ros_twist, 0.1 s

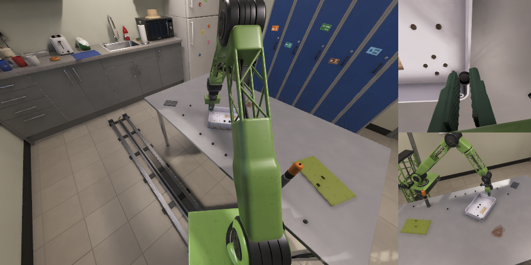R 908 33 78, 16 2 -99, -4 100 1, 15. Base. Head -4 46. Camera 20 189 745, 69 -5 -72, -7 -100 0

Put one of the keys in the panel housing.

twist: {linear: {x: 0.053, y: -0.115, z: -0.130}, angular: {x: 0.02, y: -0.09, z: -0.14}}
gripper: {position: 0.008}
cmd_vel: {linear: {x: 0.000, y: 0.000}, angular: {z: 0.00}}
head: {pan: 0.00, tilt: 0.00}
